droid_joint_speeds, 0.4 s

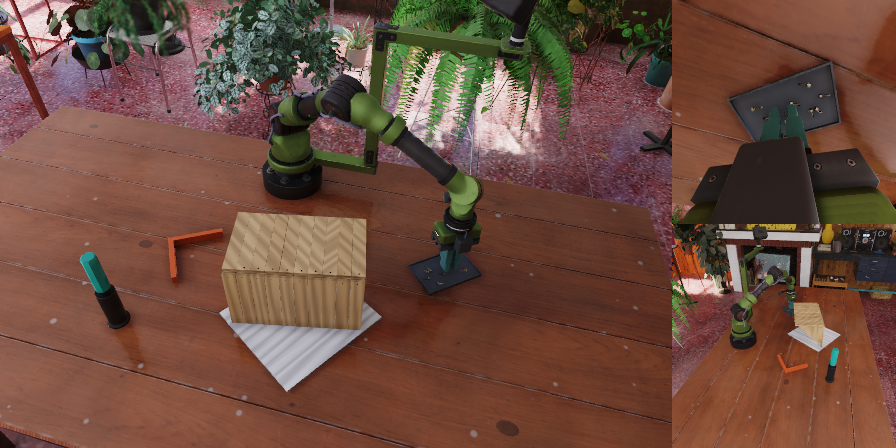R joints -42 51 36 80 -53 67 37, 227 464 35, 3 3 -100, 50 -87 -1, 11. Camera 1028 377 887, -70 -17 -70, -25 97 2

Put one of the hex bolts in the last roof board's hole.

[-0.01, -0.09, 0.00, 0.32, 0.02, -0.24, 0.29, 0.88]
